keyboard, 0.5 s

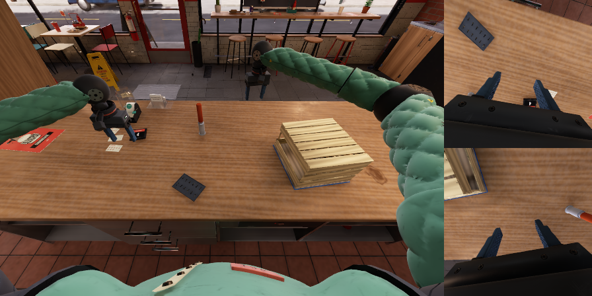R 171 447 756, 0 100 0, -98 0 -20, 70. L -395 457 456, 0 100 0, -100 0 0, 70. Base. Head 0 48. Camera 1519, 0 75 66, 100 0 0

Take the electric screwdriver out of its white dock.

R> d1 L> d1 B -3 13 0.0
